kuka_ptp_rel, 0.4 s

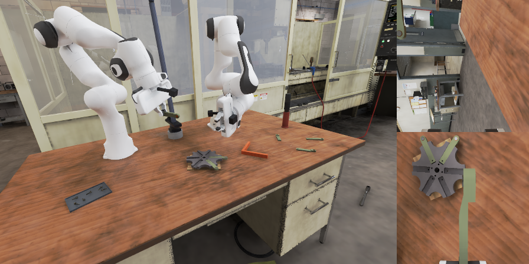R joints 51 -34 -30 158 -3 41 -9, 407 -184 289, 6 29 -95, 57 -79 -21, 7. L joints 39 5 -13 149 128 59 -64, 464 44 202, 32 -91 -25, -15 21 -97, 34. Camera 1143 -393 473, -84 42 -35, 47 88 -6

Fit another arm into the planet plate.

R: PTP_REL {A1 12.28, A2 14.86, A3 -1.50, A4 -4.02, A5 12.65, A6 -12.20, A7 -0.85}
R: GRIP(0.0)
